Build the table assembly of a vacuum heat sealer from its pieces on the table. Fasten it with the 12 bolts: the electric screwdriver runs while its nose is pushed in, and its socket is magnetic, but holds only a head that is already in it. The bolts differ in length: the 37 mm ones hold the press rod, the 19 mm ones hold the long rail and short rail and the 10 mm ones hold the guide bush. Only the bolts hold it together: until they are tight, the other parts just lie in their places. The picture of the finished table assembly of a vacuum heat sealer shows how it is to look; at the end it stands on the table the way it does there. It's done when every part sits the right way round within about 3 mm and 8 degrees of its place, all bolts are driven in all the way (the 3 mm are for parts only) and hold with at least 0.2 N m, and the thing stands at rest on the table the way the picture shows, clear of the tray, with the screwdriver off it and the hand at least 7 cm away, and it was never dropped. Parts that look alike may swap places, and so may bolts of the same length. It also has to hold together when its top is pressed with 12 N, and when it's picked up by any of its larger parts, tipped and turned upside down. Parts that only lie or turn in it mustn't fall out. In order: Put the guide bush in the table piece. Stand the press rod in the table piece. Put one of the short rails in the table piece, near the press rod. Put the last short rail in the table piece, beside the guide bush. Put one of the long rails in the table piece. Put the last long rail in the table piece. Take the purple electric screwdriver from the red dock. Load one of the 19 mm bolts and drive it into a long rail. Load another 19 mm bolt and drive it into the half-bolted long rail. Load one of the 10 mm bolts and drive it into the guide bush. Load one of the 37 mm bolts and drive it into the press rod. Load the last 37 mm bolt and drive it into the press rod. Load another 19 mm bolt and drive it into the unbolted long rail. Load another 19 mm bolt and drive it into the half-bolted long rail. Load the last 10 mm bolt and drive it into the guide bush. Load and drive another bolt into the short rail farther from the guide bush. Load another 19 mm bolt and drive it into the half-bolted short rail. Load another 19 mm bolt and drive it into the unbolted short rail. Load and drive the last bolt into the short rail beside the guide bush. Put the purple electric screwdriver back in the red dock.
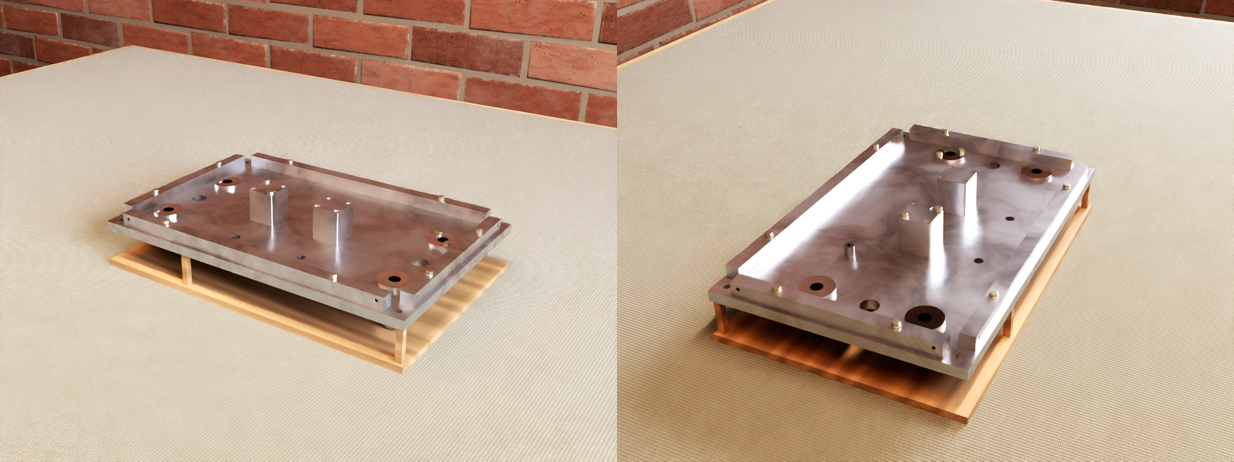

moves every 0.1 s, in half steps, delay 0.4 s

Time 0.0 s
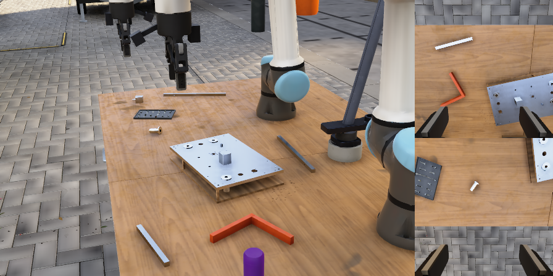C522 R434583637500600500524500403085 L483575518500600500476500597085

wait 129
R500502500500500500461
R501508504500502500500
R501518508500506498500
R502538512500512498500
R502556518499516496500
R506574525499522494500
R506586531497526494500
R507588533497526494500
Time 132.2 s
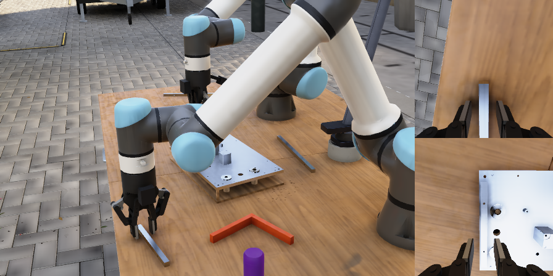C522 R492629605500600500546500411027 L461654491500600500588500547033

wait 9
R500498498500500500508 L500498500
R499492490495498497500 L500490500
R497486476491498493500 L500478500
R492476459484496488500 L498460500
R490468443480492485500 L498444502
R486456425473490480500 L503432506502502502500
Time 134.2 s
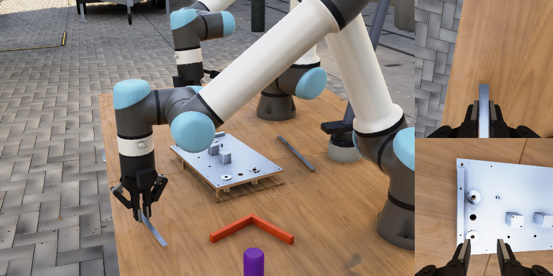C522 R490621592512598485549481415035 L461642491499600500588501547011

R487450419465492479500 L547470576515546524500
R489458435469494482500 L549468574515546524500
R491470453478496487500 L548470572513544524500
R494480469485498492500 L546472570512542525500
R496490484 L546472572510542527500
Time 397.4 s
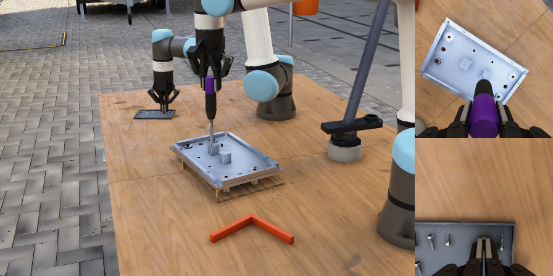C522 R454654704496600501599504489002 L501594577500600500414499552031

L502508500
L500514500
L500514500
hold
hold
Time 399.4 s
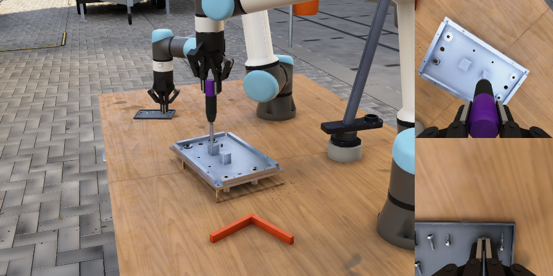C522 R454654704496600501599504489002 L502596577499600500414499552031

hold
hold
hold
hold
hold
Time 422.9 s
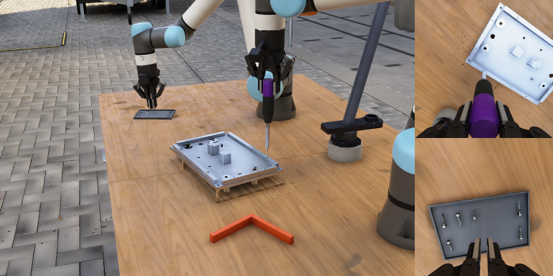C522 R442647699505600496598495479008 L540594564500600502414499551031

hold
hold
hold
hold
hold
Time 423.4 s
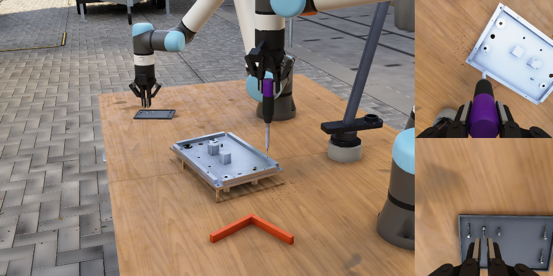C522 R437648705497600501599503490008 L540594564500600502414499551031

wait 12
R500502500 L500500500
R500506500 L500504500
R500508500 L500506500
R500510500500502500500 L500506500
R500510500 L500506500
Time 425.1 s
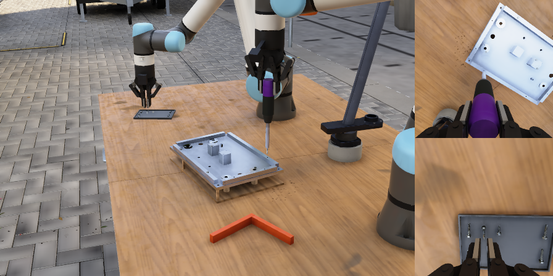C522 R437648705497600501599504490008 L540594564500600502414499551031

R500512500 L500506500
R500510500 L500506500
R500510500 L500506500
R500508500 L500508500
R500510500 L502510500
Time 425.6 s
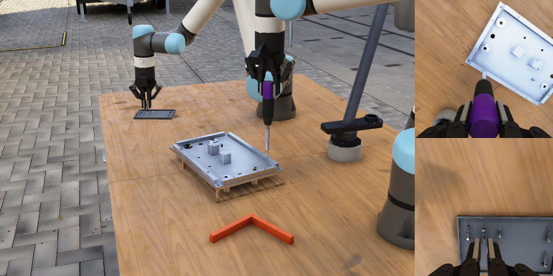C522 R437650705497600501599504489008 L540596564500600502414499551031

R500510500 L500510500
R500508500 L498510500
hold
L502508498
R500500500500500500503 L504508497
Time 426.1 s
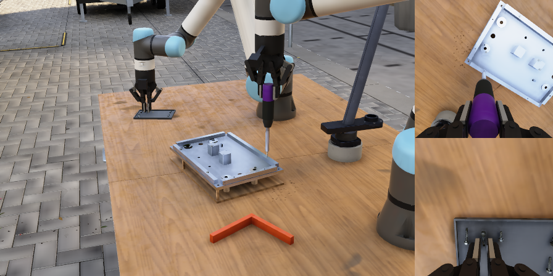C522 R437652705497600501599504489008 L540597564500600502414499551031

R500500500500500500503 L504508499
R500500500500500500503
R500500500500500500497 L502506502
hold
R500500502 L500508502
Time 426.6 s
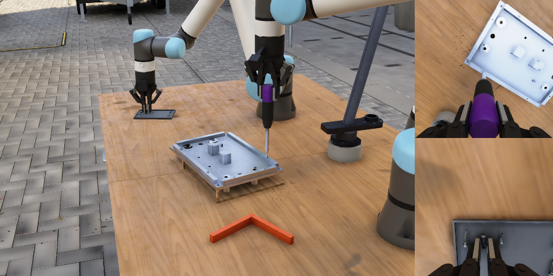C522 R437653705497600501599504489008 L540598564500600503414498551031

R499500504
R499500504 L498498500
L498500498
R500502502 L500504498
L500508498
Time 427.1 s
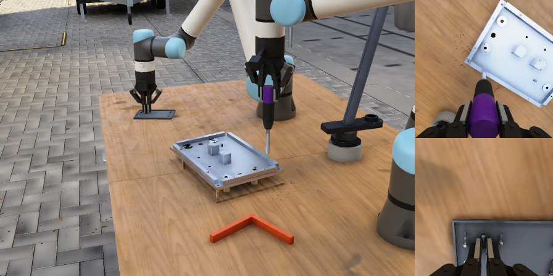C522 R437653705497600501599504489006 L540599564500600502414499551031

L500508500
R500502500500500500495 L500510500
L500514500
L500514500
hold
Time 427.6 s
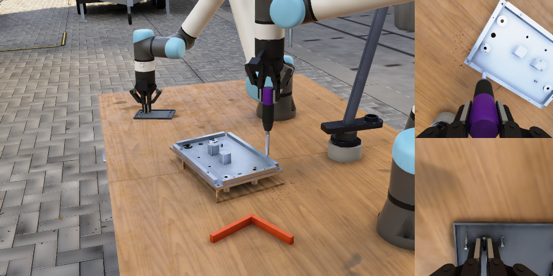C522 R437654705497600501599504489006 L540600564500600503414499551031

hold
hold
hold
hold
hold
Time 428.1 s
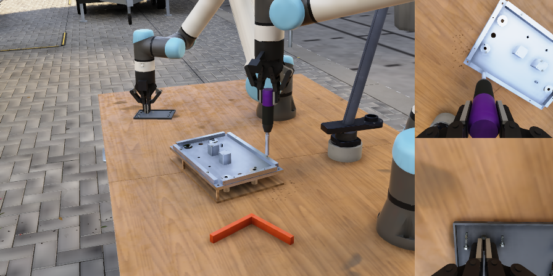C522 R437654705497600501599503489002 L540601564500600502414499551031

hold
hold
hold
hold
hold
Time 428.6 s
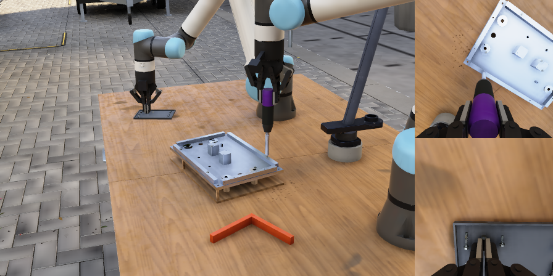C522 R437654705497600501599504489002 L540601564500600502414499551031

hold
hold
hold
hold
L502512500
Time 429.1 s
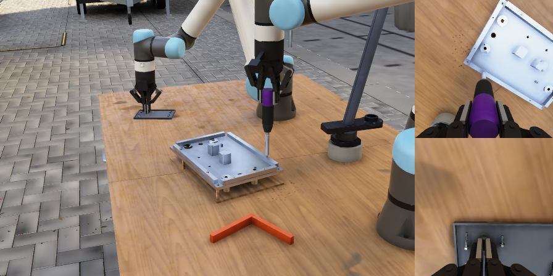C522 R437654705497600501599504489002 L540601564500600502414499551031

hold
L502514500
hold
hold
hold
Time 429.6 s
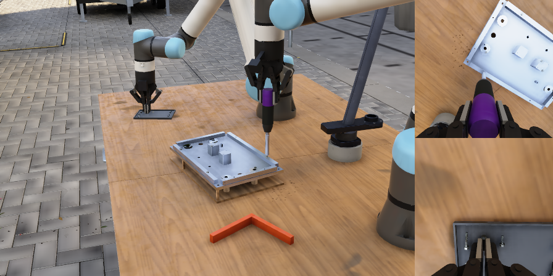C522 R437654705497600501599504489002 L540601564500600502414499551031

hold
hold
hold
hold
hold
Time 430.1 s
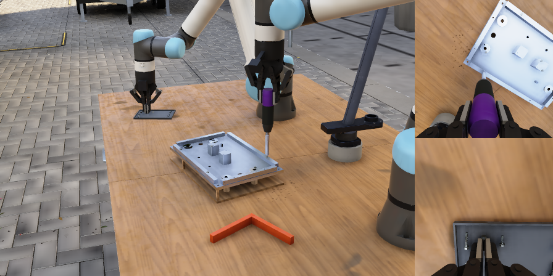C522 R437654705497600501599504489002 L540601564500600502414499551031

hold
hold
hold
hold
hold
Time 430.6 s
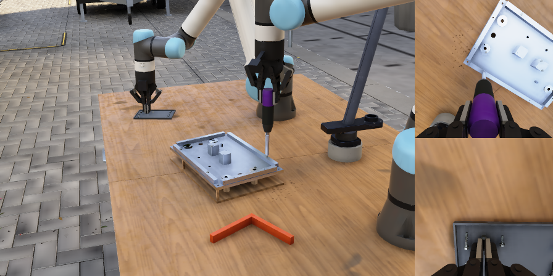C522 R437654705497600501599504489002 L540601564500600502414499551031

hold
hold
hold
hold
hold
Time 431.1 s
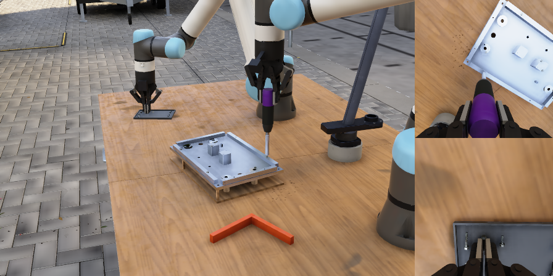C522 R437654705497600501599504489002 L540601564500600502414499551031

L502512500
L502506498
L502502498
L500498500
L500494500
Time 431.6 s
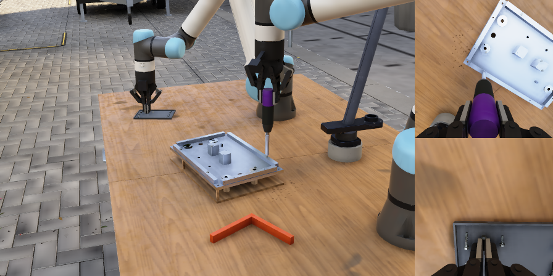C522 R437654705497600501599504489002 L540601564500600502414499551031

L500492500
L500492500
hold
hold
hold
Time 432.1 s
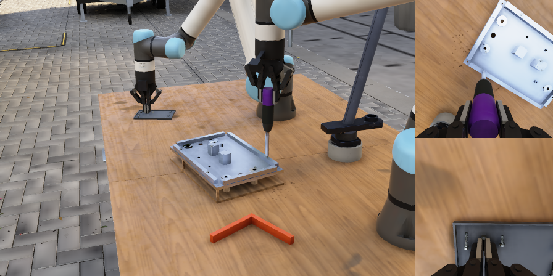C522 R437654705497600501599503489002 L540600564500600503414499551031

hold
hold
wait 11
L502498500
L502498498
hold
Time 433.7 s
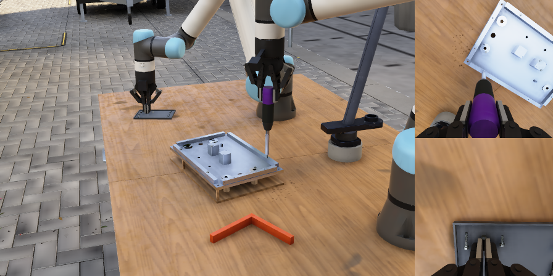C522 R437654705497600501599503489002 L540599564500600503414499551031

L500500500498500498500
L500502500
L502506498
L502506498
L500506500
L500510500
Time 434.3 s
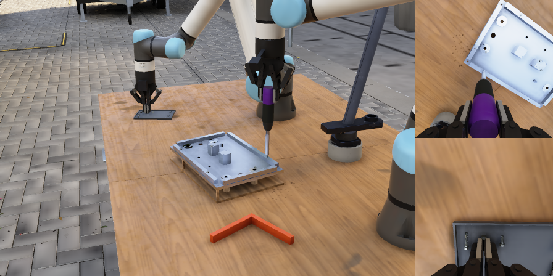C522 R437654705497600501599503489002 L540599564500600503414498551031

L500512498
L502512500
hold
L502508498
hold
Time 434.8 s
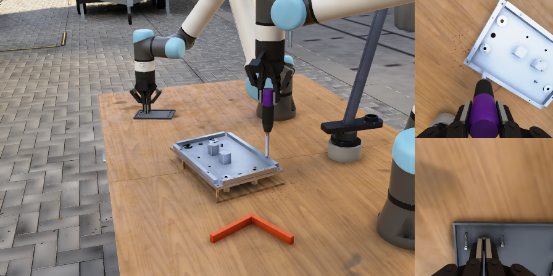C522 R437654705497600501599503489002 L540600564500600503414498551031

hold
hold
hold
hold
hold
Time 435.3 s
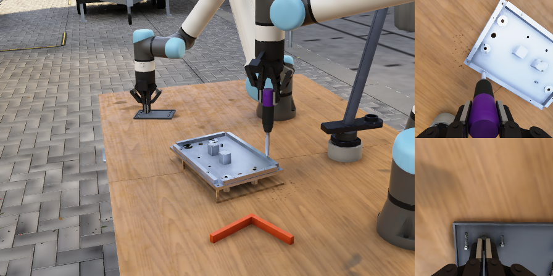C522 R437654705497600501599503489002 L540601564500600503414499551031

hold
hold
hold
hold
hold
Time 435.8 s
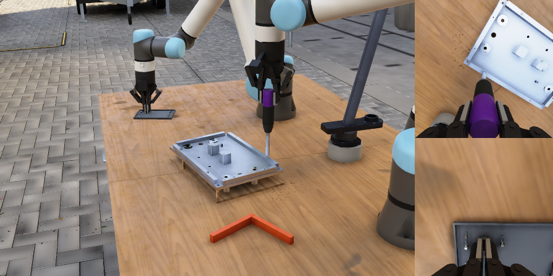C522 R437654705497600501599503489002 L540601564500600503414499551031

hold
hold
hold
hold
hold
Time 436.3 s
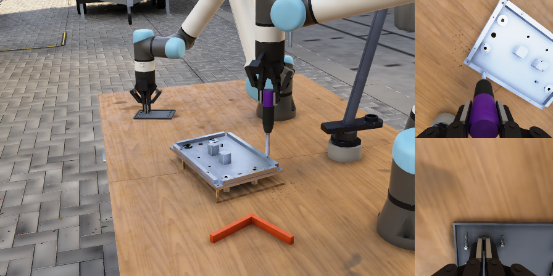C522 R437654705497600501599503489002 L540601564500600503414499551031

hold
hold
hold
hold
hold
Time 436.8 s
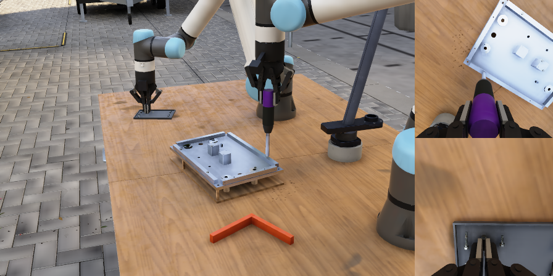C522 R437654705497600501599504489002 L540601564500600503414499551031

hold
hold
hold
L500508498
L500508500
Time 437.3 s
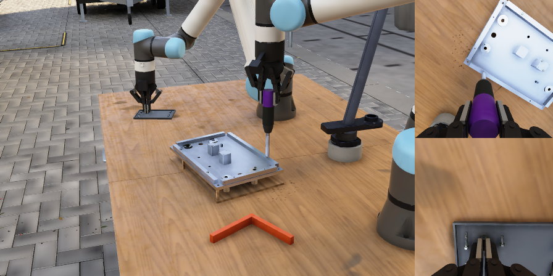C522 R437654705497600501599503489002 L540601564500600502414499551031

L502508500
hold
hold
L500508498
hold
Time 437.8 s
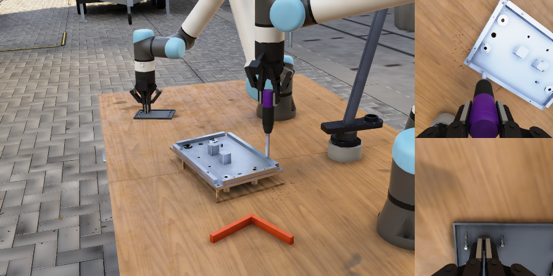C522 R437654705497600501599504489002 L540601564500600502414499551031

hold
hold
hold
hold
hold
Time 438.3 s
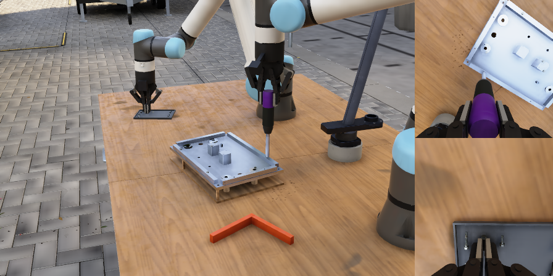C522 R437654705497600501599504489002 L540602564500600503414499551031

hold
hold
hold
hold
hold
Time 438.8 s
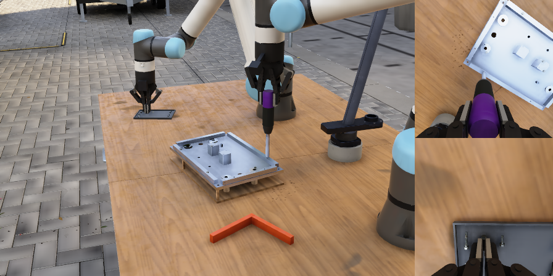C522 R437654705497600501599503489002 L540602564500600503414499551031

hold
hold
hold
hold
hold
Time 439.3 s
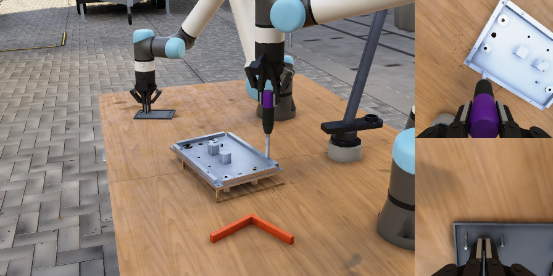C522 R437654705497600501599504489002 L540602564500600502414499551031

hold
R500496500
R502488500500502500500 L502506500
R511476490498506498500
R521470479495512493500 L500506500
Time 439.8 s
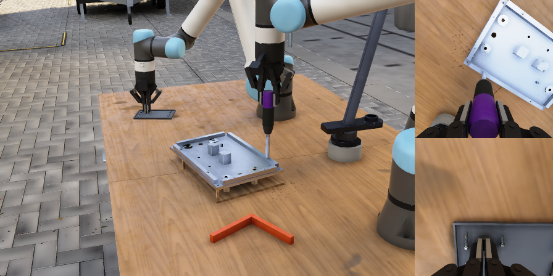C522 R437654705497600501599504489002 L540602564500600503414499551031

R537470461492522485500
R553476446488530475500
R566480434488536469500 L502506498
R571486428487542467500
R574488425491542465500 L500508500
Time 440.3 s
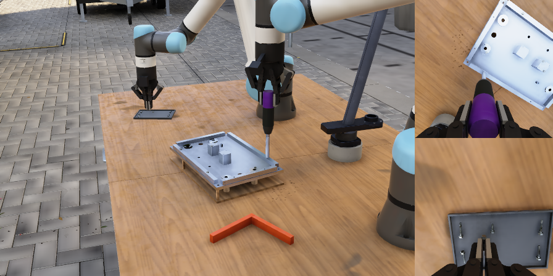C522 R440649702500600499598500482002 L540602564500600502414499551031

R576490423492542461500 L500508500
R576488425492540461500
R578486422494540460500
R578484420498540458500
R576484421500538456500
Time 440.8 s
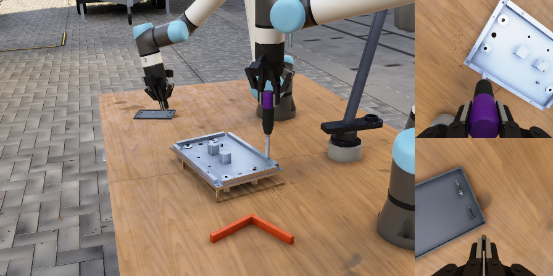C522 R458644684524596485582472450002 L540602564500600502414499551031

R574486423502536455500
R574486423504534455500 L502508500
R576486423506532455500
R574484425508530454500
R574484425509530452500 L500508498
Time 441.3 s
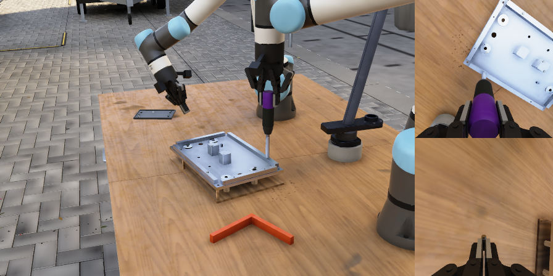C522 R479640663549582470544448427002 L540602564500600502414499551031

R574484425511528450500
R574484423511524450500
R572484423513522452500 L502508500
R570486426515520451500
R572486425515520449500
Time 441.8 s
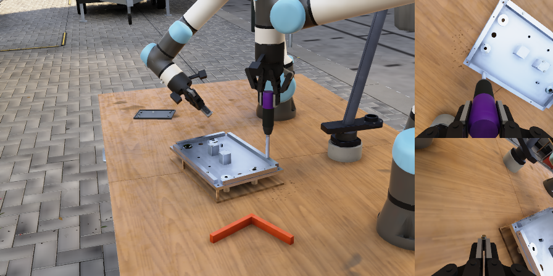C522 R497637644567563460502445417002 L540602564500600502414499551031

R570488426517516449500
R570488424519514449500
R565488432518510453500 L500510500
R558488441514508458500
R542492456510506468500
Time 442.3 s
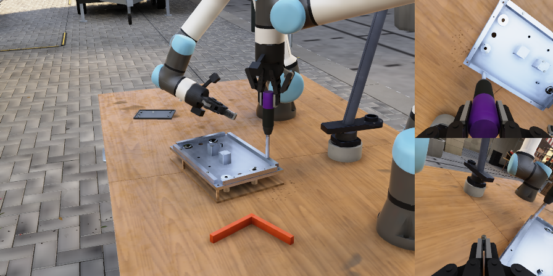C522 R519632621582532452461468413002 L540602564500600502414499551031

R526496472507504479500
R512498486
R505500495501502496500
R500500500 L502512500
hold
